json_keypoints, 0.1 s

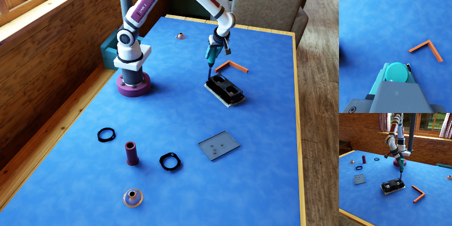R 356 144 170, -22 38 -90, 87 49 0, 33. Camera 486 -901 814, -22 67 -71, 95 31 0
{"arm": {"points": [382.4, 98.6, 278.5, 333.3, 130.6, 170.5, 379.7, 157.0, 170.4]}}

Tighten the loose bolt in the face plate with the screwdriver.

{"arm": {"points": [382.7, 97.6, 276.5, 348.1, 137.9, 168.5, 365.5, 147.8, 168.4]}}
